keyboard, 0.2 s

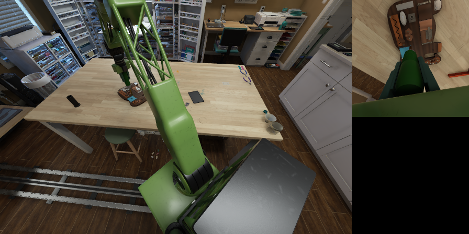R -382 536 797, -2 100 2, 63 -1 78, 37. Base. Camera 710, 0 78 63, 100 0 0

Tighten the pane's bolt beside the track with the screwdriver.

> f3 x8
